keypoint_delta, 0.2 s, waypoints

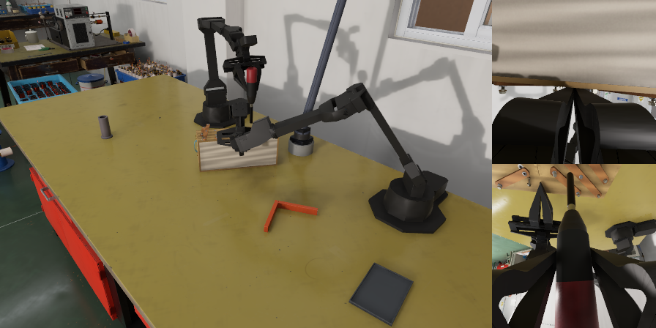R 23 377 1166, 28 67 -69, 93 -1 37, 35. L -22 529 1117, -8 31 95, -100 1 -9, 0. Camera 664, 0 50 86, 100 -1 0

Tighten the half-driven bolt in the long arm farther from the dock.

R483501509503500503485500493 L500500500500500500500500500
